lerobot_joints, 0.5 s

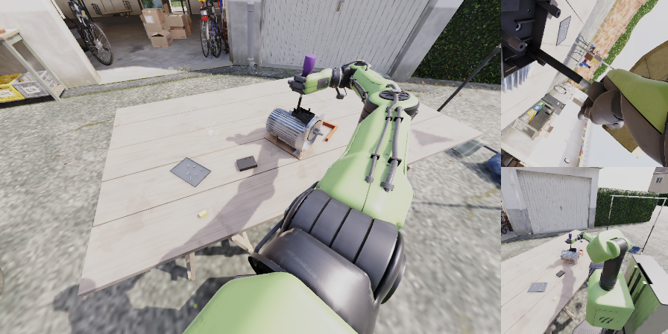R joints -10 90 36 88 -6, 433 -665 269, 99 -6 -10, 5 99 -9, 0, tips 11 60 118, 20 49 119, 6 44 75, -9 36 66. Torso joints 562. Base. Head -48 50. Camera 102 -58 553, 43 -48 -77, -74 -67 0
{"j1.pos": -9.7, "j2.pos": 89.7, "j3.pos": 35.6, "j4.pos": 87.6, "j5.pos": -6.3, "grip.pos": 0, "thumb_x.pos": 11.4, "thumb_y.pos": 60.4, "thumb_z.pos": 118.4, "index_x.pos": 19.6, "index_y.pos": 48.8, "index_z.pos": 119.2, "middle_x.pos": 5.8, "middle_y.pos": 43.7, "middle_z.pos": 75.1, "ring_x.pos": -9.1, "ring_y.pos": 35.8, "ring_z.pos": 66.2, "t1.pos": 562.4, "forward.pos": 0.0, "left.pos": 0.0, "turn_left.pos": 0.0, "pan.pos": -48.0, "tilt.pos": 49.9}

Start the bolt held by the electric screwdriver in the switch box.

{"j1.pos": -9.8, "j2.pos": 90.0, "j3.pos": 35.2, "j4.pos": 88.0, "j5.pos": -6.0, "grip.pos": 0, "thumb_x.pos": 19.3, "thumb_y.pos": 80.1, "thumb_z.pos": 106.5, "index_x.pos": 20.2, "index_y.pos": 36.3, "index_z.pos": 112.4, "middle_x.pos": 6.2, "middle_y.pos": 42.8, "middle_z.pos": 72.4, "ring_x.pos": -9.2, "ring_y.pos": 37.8, "ring_z.pos": 61.5, "t1.pos": 562.5, "forward.pos": 0.0, "left.pos": 0.0, "turn_left.pos": 0.0, "pan.pos": -47.9, "tilt.pos": 50.0}
